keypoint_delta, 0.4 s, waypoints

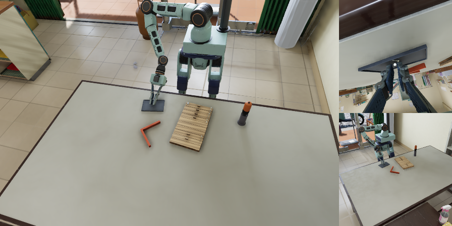R -188 1001 855, -28 54 -79, 95 0 -33, 12. Base. Camera 1025, -6 80 60, 100 8 0

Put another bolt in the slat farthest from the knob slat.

R500501500506500498495500502 B500500500
